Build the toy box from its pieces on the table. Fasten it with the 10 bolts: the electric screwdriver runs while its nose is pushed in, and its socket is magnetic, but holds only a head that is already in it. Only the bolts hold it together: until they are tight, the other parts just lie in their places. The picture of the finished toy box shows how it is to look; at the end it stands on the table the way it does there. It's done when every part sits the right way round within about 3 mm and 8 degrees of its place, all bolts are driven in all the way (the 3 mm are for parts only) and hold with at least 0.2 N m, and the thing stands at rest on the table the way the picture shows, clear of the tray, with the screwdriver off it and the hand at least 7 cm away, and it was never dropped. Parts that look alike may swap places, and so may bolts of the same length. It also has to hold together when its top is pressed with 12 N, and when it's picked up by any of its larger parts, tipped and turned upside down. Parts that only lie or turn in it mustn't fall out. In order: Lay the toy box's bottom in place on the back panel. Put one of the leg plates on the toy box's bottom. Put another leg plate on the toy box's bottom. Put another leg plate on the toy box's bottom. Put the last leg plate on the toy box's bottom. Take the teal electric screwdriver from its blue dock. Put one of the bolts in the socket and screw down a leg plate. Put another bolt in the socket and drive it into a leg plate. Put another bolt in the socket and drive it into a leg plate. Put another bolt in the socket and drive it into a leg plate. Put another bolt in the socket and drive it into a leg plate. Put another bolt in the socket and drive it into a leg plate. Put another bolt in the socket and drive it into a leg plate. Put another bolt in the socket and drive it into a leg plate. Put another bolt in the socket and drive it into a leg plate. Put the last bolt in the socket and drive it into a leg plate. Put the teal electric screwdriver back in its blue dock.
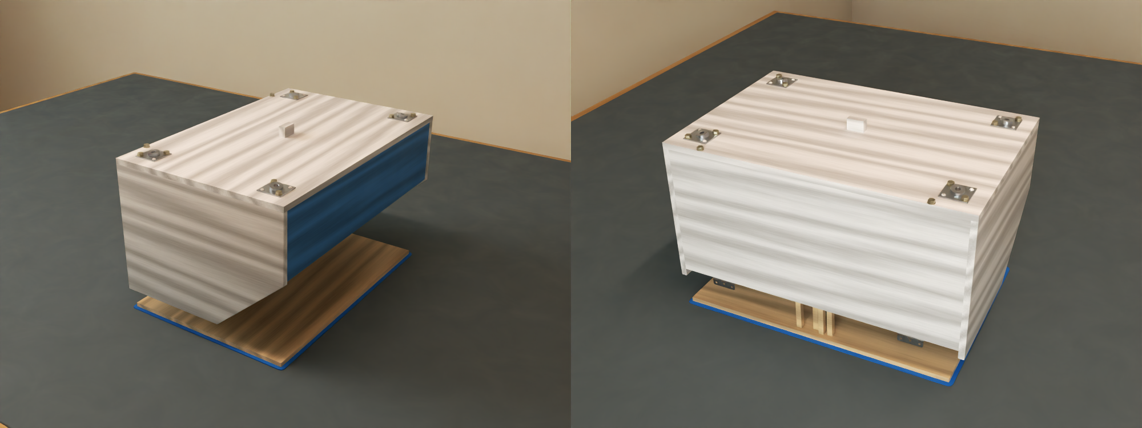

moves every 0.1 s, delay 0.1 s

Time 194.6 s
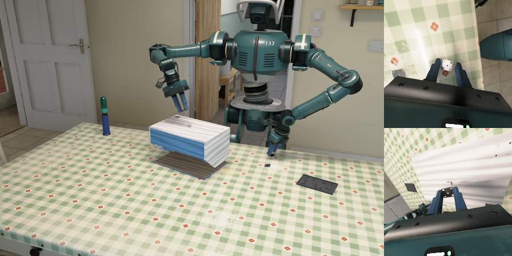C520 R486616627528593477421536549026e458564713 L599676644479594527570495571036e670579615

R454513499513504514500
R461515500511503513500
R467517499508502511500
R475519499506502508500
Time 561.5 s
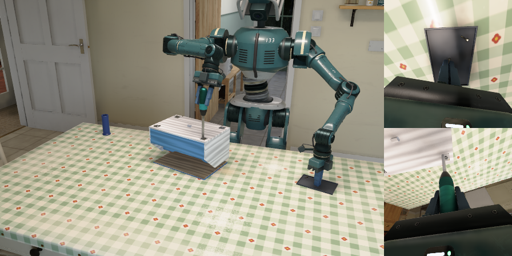C520 R510595590476590463584500446034e478547670 L631679571500600500577500564002e674594624

R500487500
R500492500
R500495500
hold
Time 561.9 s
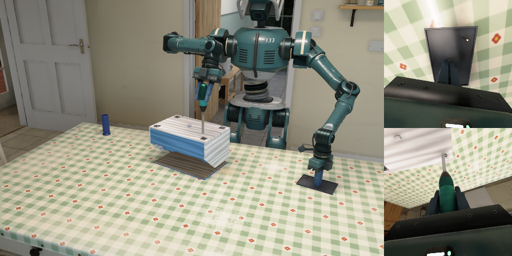C520 R510591590476590463584500445034e478545670 L631679571500600500577500564002e673594624

hold
R500499500
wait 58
R501498500 L500499500
R501496501 L500496500
R504492502 L499489500
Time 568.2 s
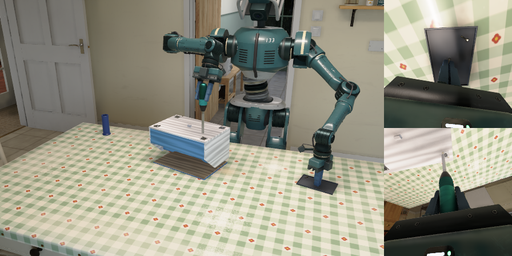C520 R510590590476590463584500445034e478545670 L631678571500600500577500564002e674594624

R508490503 L498482500500499501500
R516490505 L494477504500497504500
R525490507 L488475509501495509500
R534490509500501500500 L480475515503492515500
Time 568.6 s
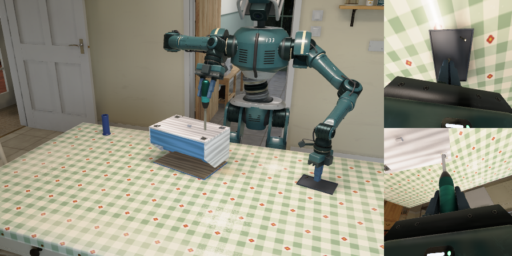C520 R515587591476590463584500445034e481543669 L629670572496600500575503566002e679590625

R539492511 L471477521504489520500
R541494511 L464479526506487524500
R541494511 L460478529508486527500
R541495511500501500500 L458477529510485528500
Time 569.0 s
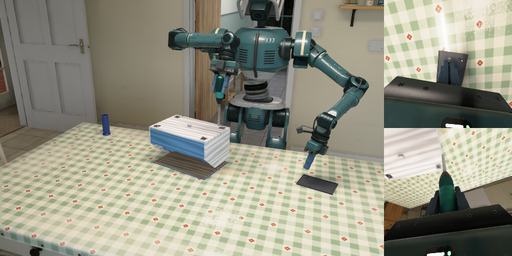C520 R531584596476590463583500445034e488540663 L616660581466594504559519578002e687590631

R541496511 L458476528511486528500
R540496511 L459476528512487528500
R541496511 L461477529514488528500
R541496511500501500500 L462477529515490528500
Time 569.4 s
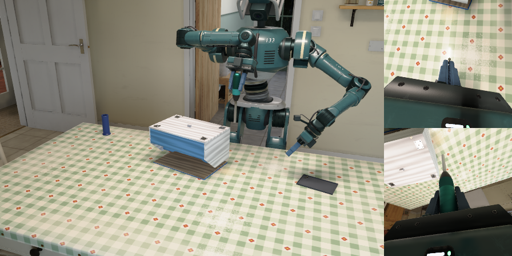C520 R549582601475590463583500444034e499538657 L598649593430571507532523592002e692594638

R540496511 L462476528515491527500
R535498510 L466475525514492525500
R530500509 L470474523513494522500
R524503507 L476475519512497518500
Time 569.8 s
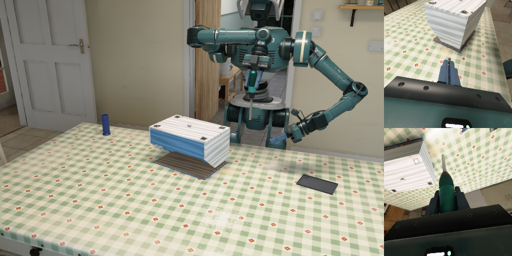C520 R565581605475590463582500443034e510536652 L583639604408538508513511599002e691602646

R520505506 L480477515509498514500
R514506504 L486482510506498510500
R509504503 L491487507504499507500
R505501501 L496493504503500504500
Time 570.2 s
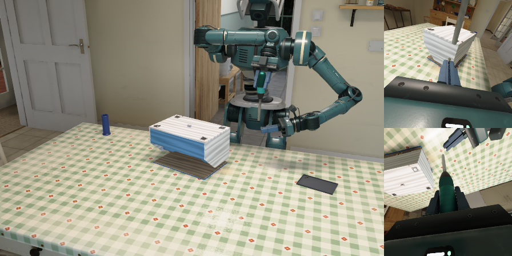C520 R573584607475590463582500443034e515537650 L576630610402519508508501600002e689607649

hold
hold
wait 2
R500499501500501500500
hold
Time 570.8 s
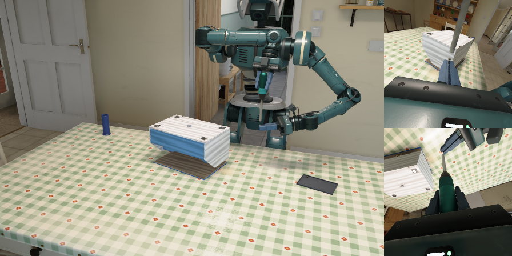C520 R574584607475590464582500443034e516537650 L575628610402516509509499600002e689607650

hold
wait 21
L500498500
L500496500
L500494500
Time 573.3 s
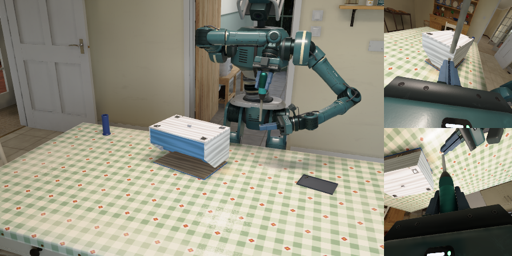C520 R574584607475590464582500443034e516537650 L575628610402517509509499600002e689607649

L500494501
L500494501
L500494500
L500495500
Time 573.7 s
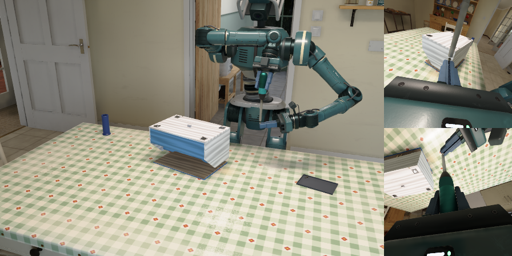C520 R574584607475590464582500443034e516537650 L575625610402516509509499600002e690606649

L500497500
L500498500
hold
L500499501
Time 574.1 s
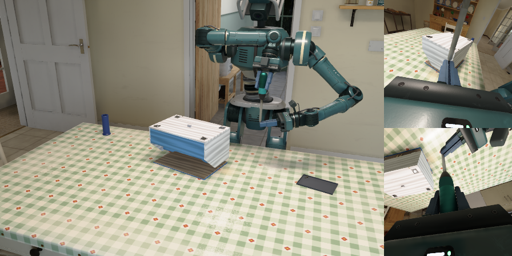C520 R574584607475590464582500442034e516537650 L575624610402517509509499600002e690605648

hold
hold
L500500500
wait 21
L500500501500500500514
L500500501500500500509
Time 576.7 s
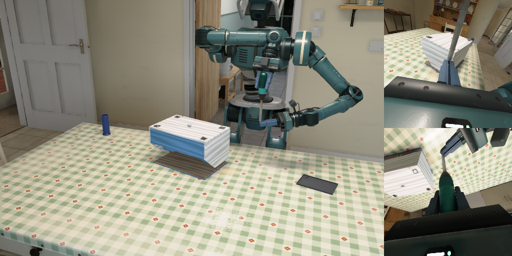C520 R574584607475590464582500443034e516537650 L575624611402516509509499600002e690605649

hold
hold
hold
L504499499
L509499499500500499500
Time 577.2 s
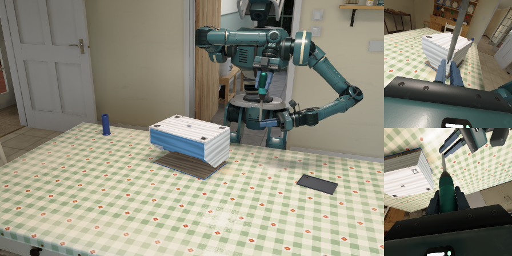C520 R574584607475590464582500443034e516537650 L575624611402516509509499600011e690605649

R499498501 L515501497500500497500
R498497501 L521505494501499493497
R495495501 L525512491503498486500
R491494502 L528520488505498479497
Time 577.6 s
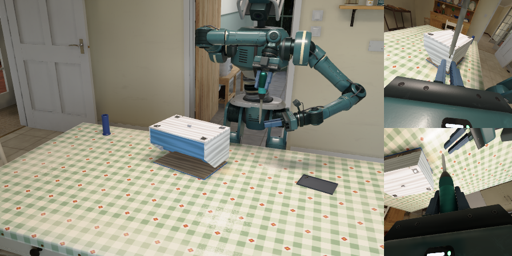C520 R573583608475590464582500443034e515536651 L582625609403524508508497600006e696598648

R484494504 L531527484506497473500
R478496506e480488510 L533532481507495470500
R472498508 L534532481506493468500
R467499509e470493515 L535531483505492468500
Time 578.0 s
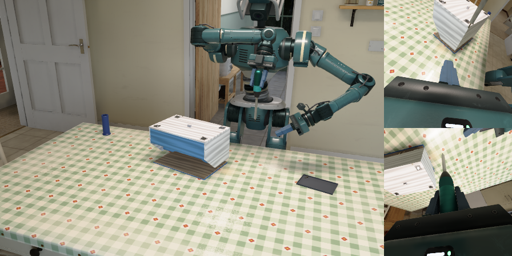C520 R565581609475590463582500443034e506533654 L595638602420559507499486599000e699586641

R465500510 L536531482505491468500
R465501510 L536531482504491468500
R468504510 L537530482502491468500
R471506510 L536529483501490470500
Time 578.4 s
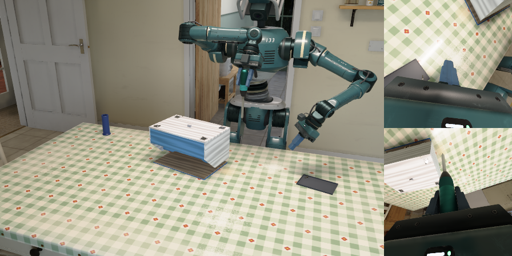C520 R550582614475590463582499443034e493534662 L611651594455589504479485597000e695584635

R475507509 L531528485500491474500
R479507508 L525527488500493478500
R483509506 L519527491500494482500
R487510504 L514526494499495487500
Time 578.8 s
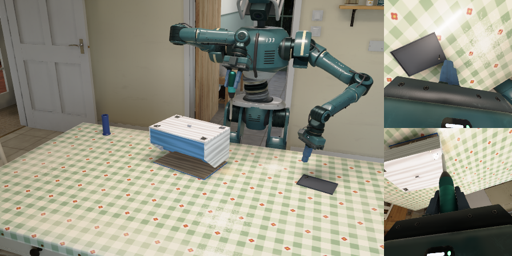C520 R540585617475590463582500443034e484536667 L623664588489599501464495593000e687588630

R490510503 L509526497499497492500
R494508502 L506523499500499495500
R497506501 L502516500
R499504500 L500509500
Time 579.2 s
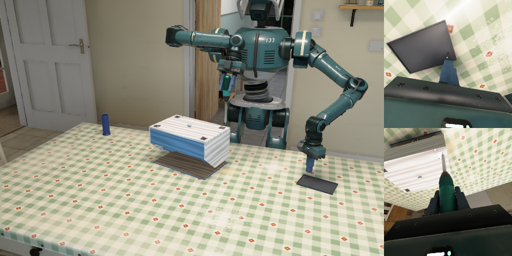C520 R536590618475590464582500443034e482538669 L627674587501600501460500592000e683592629

L500504500499500500500
hold
hold
hold
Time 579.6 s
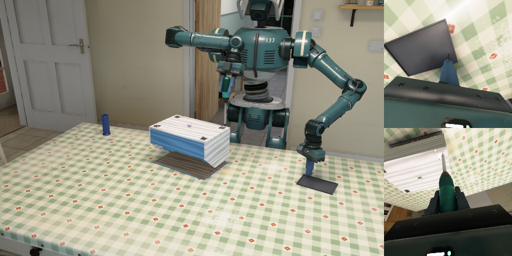C520 R536591618475590464582500443034e482539669 L627676586501600500460500592000e683592629

hold
hold
hold
hold
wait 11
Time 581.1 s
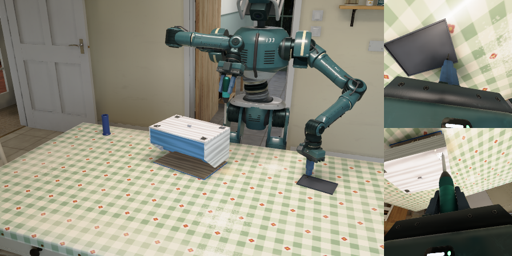C520 R536591618475590464582500443034e482539669 L627676586501600500460500592000e683592629

hold
hold
hold
hold
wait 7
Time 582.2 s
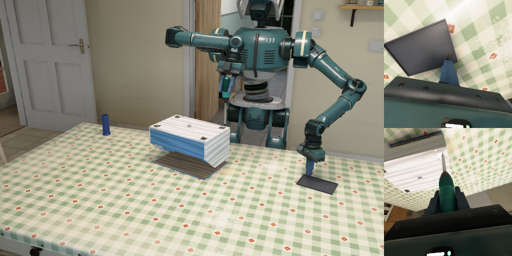C520 R536591618475590464582500443034e482539669 L627676587501600500460500592000e683592629

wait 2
R501501500
R501502500
R501503500
R500502500
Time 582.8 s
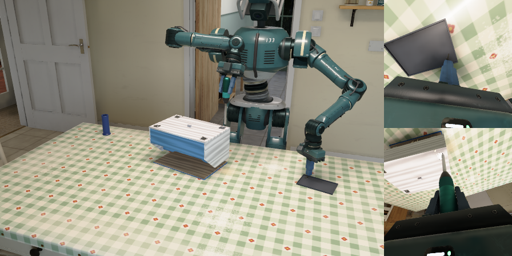C520 R536591618475590464582500442034e482539669 L627676586501600500460500592000e683592629

hold
R499500501
R500500501
hold
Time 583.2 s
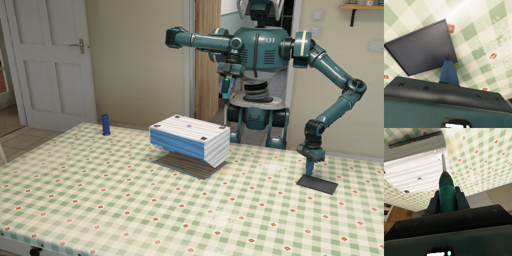C520 R536592618475590464582500443034e482540669 L627676586501600500460500592000e683592629

R500501500
R500501500
R500502500
R500502501
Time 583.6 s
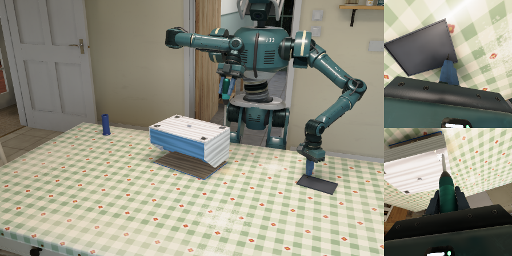C520 R536593618475590464582500443034e482540669 L627676586501600500460500592000e683592629

R500503501
R500503500
R500503500
R500503500
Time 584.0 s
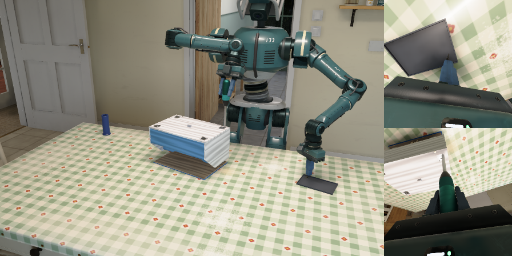C520 R536594618475590463582499443034e481541669 L627676587501600500460501592000e683592629

R500499500
hold
hold
hold
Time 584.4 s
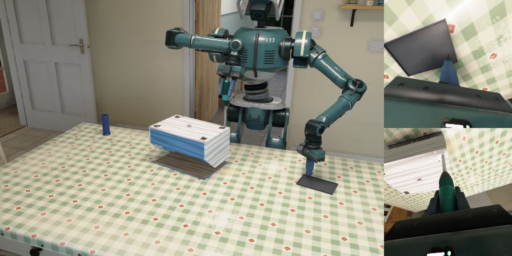C520 R536594618475590463582500443034e481541669 L627676587501600500460500592000e683592629

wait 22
R500501500 L499500500
R500503500 L497500499
R500505500 L496500498
R500507500 L495500498
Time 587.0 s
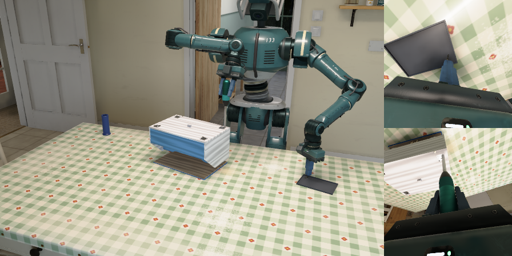C520 R536594618475590463582500442034e481541668 L626676586501600500460501592000e682592629

R500506500 L496501498
R500506500 L498502499
L500502500
L500502500
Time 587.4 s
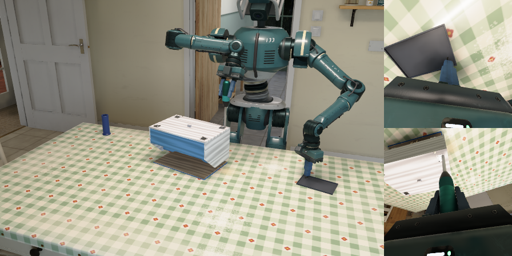C520 R536595618474589463582500443034e482541668 L625676586501600500460501592000e681593629

L500503499
L499503499
L500502499
L502502498
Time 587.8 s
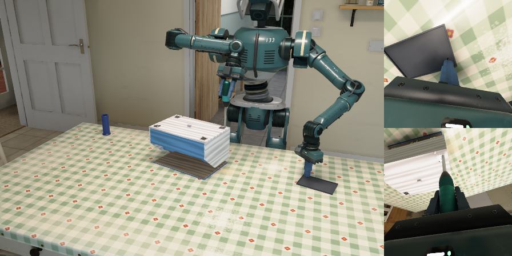C520 R536595618475589463582500443034e482541668 L625677586501600500460501592000e681593629

L504502496
L505502495
R500506499 L506502495
L506502495
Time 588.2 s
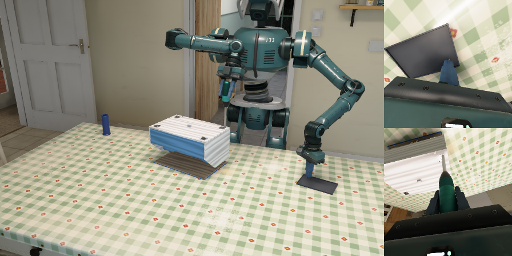C520 R536595618475590463582500443034e482541668 L627677584500600500460501592000e681593629

L505501496
L503499497
L500498499500500500510
L498497499
